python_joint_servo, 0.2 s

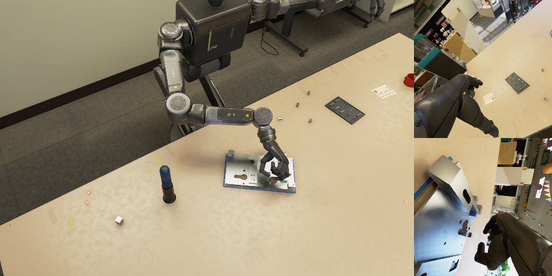R joints 80 26 -78 81 14 -72 15, 707 -193 60, 40 -68 -62, 87 50 1, 11, tips 17 28 106, 18 66 108, 7 43 74, -10 40 66, -22 39 60. L joints 94 72 -25 96 80 -115 15, 415 470 367, 0 0 -100, -100 0 0, 96, tips 15 12 123, 21 -106 124, 4 -106 125, -13 -107 122, -28 -104 102. Torso joints 182. Base. Camera 1122 -728 1057, -54 35 -77, 54 84 0
right.servo_j([1.398, 0.459, -1.361, 1.408, 0.240, -1.253, 0.254])
right.gripper.move(0.011)
right.move_thumb(0.017, 0.028, 0.106)
right.move_index(0.018, 0.066, 0.108)
right.move_middle(0.007, 0.043, 0.074)
right.move_ring(-0.010, 0.040, 0.066)
right.move_little(-0.022, 0.039, 0.060)
left.servo_j([1.649, 1.264, -0.444, 1.674, 1.395, -2.001, 0.254])
left.gripper.move(0.096)
left.move_thumb(0.015, 0.012, 0.123)
left.move_index(0.021, -0.106, 0.124)
left.move_middle(0.004, -0.106, 0.125)
left.move_ring(-0.013, -0.107, 0.122)
left.move_little(-0.028, -0.104, 0.102)
torso.move(0.182)
base.move(0.000, 0.000, 0.000)

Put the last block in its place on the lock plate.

right.servo_j([1.396, 0.466, -1.360, 1.406, 0.242, -1.242, 0.254])
right.move_thumb(0.018, 0.028, 0.106)
right.move_index(0.017, 0.065, 0.108)
right.move_ring(-0.010, 0.040, 0.065)
right.move_little(-0.021, 0.039, 0.059)
left.servo_j([1.661, 1.250, -0.450, 1.681, 1.387, -2.012, 0.266])
base.move(0.005, -0.018, 0.001)
